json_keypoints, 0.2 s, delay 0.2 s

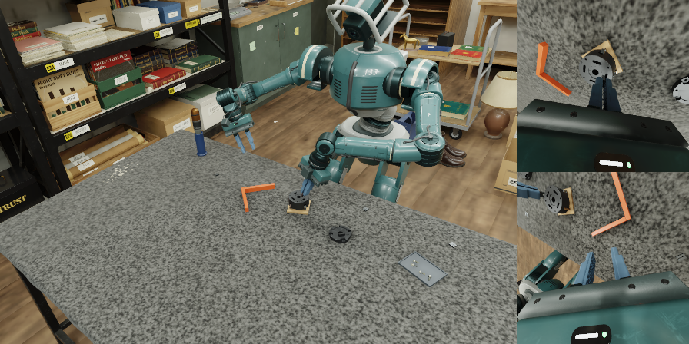R 441 -269 925, 0 41 -91, 57 -75 -34, 29. L 466 8 847, 13 -31 -94, 32 91 -26, 4. Base. Camera 1412 636 1671, -63 -56 -54, -63 78 -7
{"right": {"points": [441.3, -318.2, 1034.9, 427.0, -250.8, 933.6, 455.2, -287.8, 917.0]}, "left": {"points": [450.9, 45.5, 960.0, 470.2, 18.8, 844.0, 462.4, -3.2, 850.3]}, "base": [0.0, 0.0, 0.000]}

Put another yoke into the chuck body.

{"right": {"points": [450.1, -369.8, 1011.9, 447.7, -318.8, 900.5, 453.7, -366.6, 889.5]}, "left": {"points": [451.4, 45.6, 956.2, 470.1, 17.1, 840.7, 463.6, -1.3, 845.9]}}
